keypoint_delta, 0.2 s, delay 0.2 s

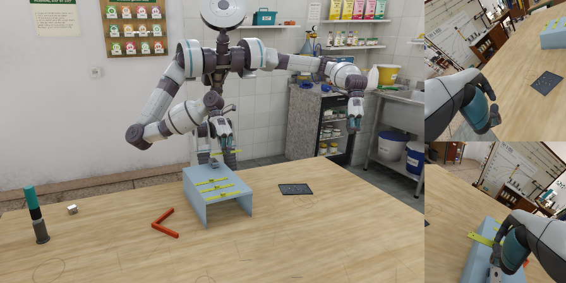R 54 532 1202, 2 100 -9, 21 -9 -97, 0, tips 24 46 132, 27 70 135, 9 56 79. L 663 478 1308, 0 100 0, 18 0 98, 1, tips 24 -43 133, 27 -74 135, 9 -54 92. Base. Camera 752, 0 37 93, 100 1 0

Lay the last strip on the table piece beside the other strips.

R444505467501500501504499493t502507497i501494497m500500500 L500500500501499505499499496t500500500i499500500m500500500
